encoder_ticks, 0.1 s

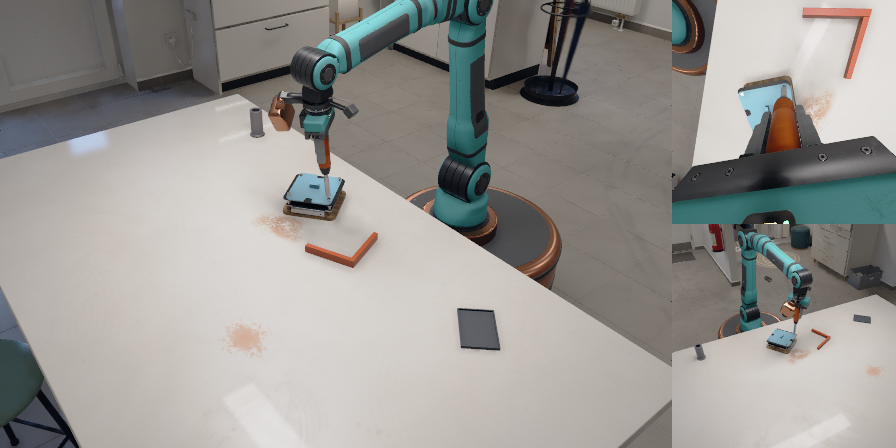R joints -28 5 95 -1 87 57, 611 295 954, -10 -6 -99, 47 88 -10, 31. Base. Camera 948 1628 1691, -22 -79 -57, -96 27 0
1724,2107,3125,2040,3033,2696,31,0,0,2048

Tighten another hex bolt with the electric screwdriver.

1722,2119,3115,2038,3051,2699,0,0,0,2048
